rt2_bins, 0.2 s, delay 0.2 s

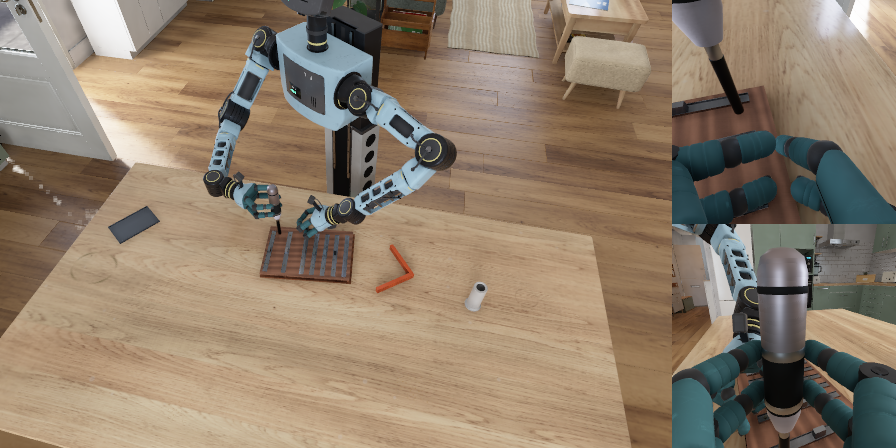R 419 186 170, -35 94 -1, 94 35 -1, 26, tips 19 -21 130, 19 21 130, -19 21 131, -19 -21 130. L 347 217 56, 35 -74 -58, -90 -43 0, 0, tips 1 0 132, 19 -13 105, -19 -13 106, -19 13 106. Base. Camera 895 972 1166, -44 -46 -77, -72 69 -1

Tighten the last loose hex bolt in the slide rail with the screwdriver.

0 128 128 127 128 128 128 230 128 128 128 128 128 128 128 128 128 128 128 128 128 128 128 128 128 128 255 128 128 128 128 128 128 128 128 128 128 128 128 128 128 128
